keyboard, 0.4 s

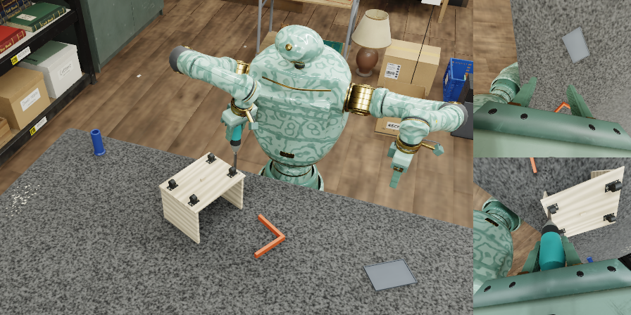R 8 988 1234, -15 97 18, -76 0 -65, 37. L 509 1005 1054, 0 100 1, -49 0 -87, 60. Base. Camera 2087, 1 66 75, 100 -2 0

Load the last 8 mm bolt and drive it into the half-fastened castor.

R> f1 w2 x37
